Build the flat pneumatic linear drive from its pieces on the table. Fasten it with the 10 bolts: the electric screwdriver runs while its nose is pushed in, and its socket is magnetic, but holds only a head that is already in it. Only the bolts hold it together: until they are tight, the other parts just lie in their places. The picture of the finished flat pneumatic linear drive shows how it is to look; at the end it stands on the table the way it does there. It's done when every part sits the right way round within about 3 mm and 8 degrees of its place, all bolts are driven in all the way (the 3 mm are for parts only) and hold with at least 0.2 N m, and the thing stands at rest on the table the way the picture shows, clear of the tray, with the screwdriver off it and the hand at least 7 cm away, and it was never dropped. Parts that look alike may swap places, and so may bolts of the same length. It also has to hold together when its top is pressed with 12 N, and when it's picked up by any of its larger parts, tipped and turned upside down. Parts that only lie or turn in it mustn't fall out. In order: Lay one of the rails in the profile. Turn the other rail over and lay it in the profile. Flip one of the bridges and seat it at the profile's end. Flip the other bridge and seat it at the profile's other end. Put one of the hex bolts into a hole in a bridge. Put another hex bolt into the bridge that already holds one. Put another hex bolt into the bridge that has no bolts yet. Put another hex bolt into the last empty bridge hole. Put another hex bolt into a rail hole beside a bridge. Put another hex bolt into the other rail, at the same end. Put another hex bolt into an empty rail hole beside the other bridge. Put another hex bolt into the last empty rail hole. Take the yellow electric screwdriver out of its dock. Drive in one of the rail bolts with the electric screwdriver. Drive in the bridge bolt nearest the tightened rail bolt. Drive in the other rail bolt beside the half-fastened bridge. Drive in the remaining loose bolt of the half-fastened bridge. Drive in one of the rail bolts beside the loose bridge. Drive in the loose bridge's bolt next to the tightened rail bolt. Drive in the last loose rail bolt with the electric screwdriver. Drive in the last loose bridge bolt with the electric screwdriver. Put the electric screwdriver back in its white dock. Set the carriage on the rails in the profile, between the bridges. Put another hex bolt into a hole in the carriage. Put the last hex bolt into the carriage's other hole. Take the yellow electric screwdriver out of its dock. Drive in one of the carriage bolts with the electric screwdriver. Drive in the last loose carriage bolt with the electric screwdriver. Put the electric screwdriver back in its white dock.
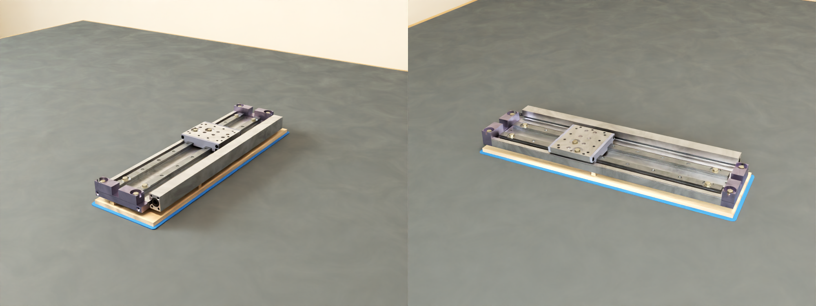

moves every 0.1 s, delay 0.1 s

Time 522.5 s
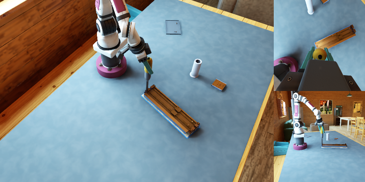C552 R515690428538592505516499401034

hold
hold
hold
hold
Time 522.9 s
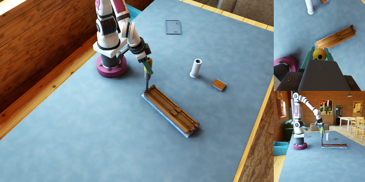C552 R515690428538592505516499401034

hold
hold
hold
R500503501
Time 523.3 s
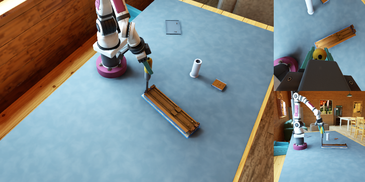C552 R515690428538592505516499401034

hold
hold
hold
R500503500
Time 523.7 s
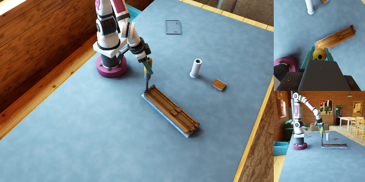C552 R515690428539592505516499401034

hold
hold
hold
hold
